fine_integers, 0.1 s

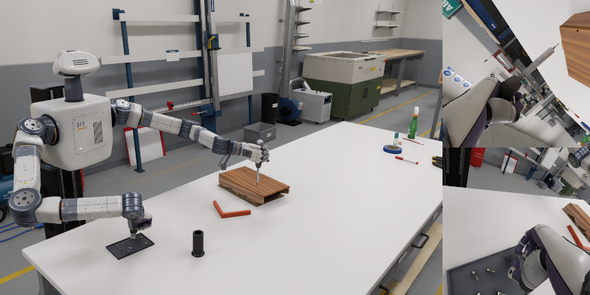R 471 -106 22, -10 1 -99, -45 89 5, 1, tips 18 35 107, 18 58 108, 7 44 74, -10 41 66, -21 39 60. L 736 459 237, 34 94 -8, -92 34 18, 0, tips 35 -64 103, 20 -38 67, 5 -36 68, -9 -30 66, -21 -29 65. Base. Camera 1391 -1005 815, -50 80 -33, 85 53 3
47090,-10590,2244,7042,-29611,-495,103,1760,3499,10667,1847,5832,10756,668,4372,7381,-970,4068,6598,-2104,3905,5957,73619,45890,23727,-8761,15274,10607,0,3486,-6418,10269,2019,-3819,6726,546,-3623,6774,-882,-3045,6551,-2117,-2892,6468,0,0,0

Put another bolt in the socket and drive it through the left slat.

47018,-10598,2242,7056,-29623,-510,87,1768,3592,10647,1801,5802,10750,666,4391,7390,-971,4071,6613,-2088,3906,5960,73689,46013,21513,-8789,15347,10534,0,3443,-6584,10216,2074,-4485,5774,560,-4403,5959,-1080,-4110,5414,-2271,-4047,4658,1,8,0
